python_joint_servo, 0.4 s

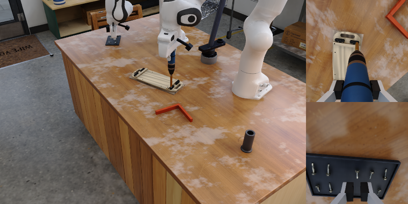R joints -32 16 -3 159 13 4 -19, 354 -588 34, 1 -1 -100, 48 88 0, 10. L joints 39 -14 -5 153 -2 42 -24, 393 134 216, -1 2 -100, 87 49 0, 37. Camera 1173 1180 917, -43 -67 -60, -84 55 -2
right.servo_j([-0.553, 0.279, -0.050, 2.773, 0.234, 0.075, -0.340])
right.gripper.move(0.010)
left.servo_j([0.680, -0.246, -0.086, 2.672, -0.033, 0.730, -0.427])
left.gripper.move(0.037)

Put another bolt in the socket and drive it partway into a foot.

left.servo_j([0.679, -0.240, -0.085, 2.668, -0.033, 0.728, -0.425])
left.gripper.move(0.000)
